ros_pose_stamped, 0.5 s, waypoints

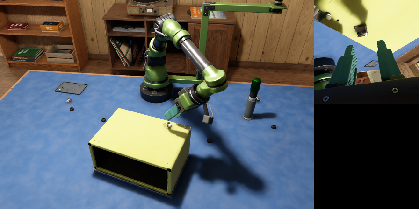R 409 116 206, -16 -60 -79, 76 -58 29, 34. Camera 1140 166 814, -78 -11 -61, -13 99 -1
pose: {position: {x: 0.4089, y: 0.1163, z: 0.2057}, orientation: {x: 0.865, y: 0.379, z: -0.204, w: 0.255}}
gripper: {position: 0.0344}

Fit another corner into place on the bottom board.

pose: {position: {x: 0.4075, y: 0.1145, z: 0.2091}, orientation: {x: 0.873, y: 0.388, z: -0.174, w: 0.241}}
gripper: {position: 0.0444}
